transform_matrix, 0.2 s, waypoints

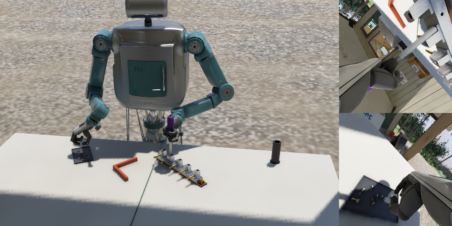R 331 -316 805, 1 -5 -100, 14 -99 5, 2, tips 18 35 106, 18 60 108, 6 44 74. L 412 197 929, 81 59 -4, -59 80 -10, 0, tips 35 -64 103, 20 -37 68, 5 -37 66. Base. Camera 2022 437 1841, -89 -15 -43, -16 99 -2
right matrix: 0.989 0.145 0.007 0.331 0.145 -0.988 -0.047 -0.316 0.001 0.047 -0.999 0.805; gripper: 0.002; thumb: 0.018 0.035 0.106; index: 0.018 0.060 0.108; middle: 0.006 0.044 0.074
left matrix: 0.030 -0.589 0.807 0.412 -0.106 0.801 0.589 0.197 -0.994 -0.104 -0.038 0.929; gripper: 0.000; thumb: 0.035 -0.064 0.103; index: 0.020 -0.037 0.068; middle: 0.005 -0.037 0.066
base: 0.000 0.000 0.000

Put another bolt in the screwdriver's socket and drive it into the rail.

right matrix: 0.989 0.147 0.004 0.330 0.147 -0.988 -0.045 -0.315 -0.002 0.046 -0.999 0.805; gripper: 0.001; thumb: 0.018 0.035 0.107; index: 0.018 0.059 0.108
left matrix: 0.035 -0.588 0.808 0.413 -0.092 0.803 0.588 0.198 -0.995 -0.095 -0.026 0.925; thumb: 0.034 -0.066 0.102; index: 0.021 -0.045 0.057; middle: 0.006 -0.047 0.057
